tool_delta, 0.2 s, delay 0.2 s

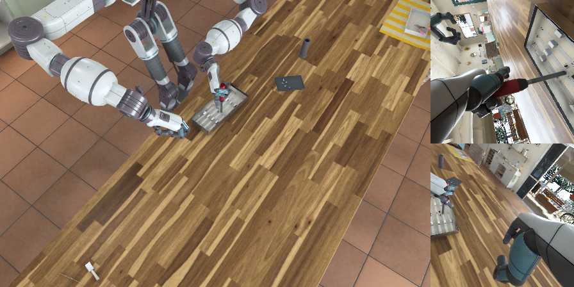R -169 1185 746, 0 100 0, 100 0 -8, 17, tips 25 32 133, 26 85 135, 9 55 93. L 95 1299 1047, 88 38 -28, 28 5 96, 0, tips 84 -118 98, 31 -41 84, 7 -41 72. Base. Camera 1469, 0 86 51, 100 0 0

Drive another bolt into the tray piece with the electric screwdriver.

R500500500t500500500i500500500m500499500 L501497504500501502500t499500501i500498496m500494498 B500500500
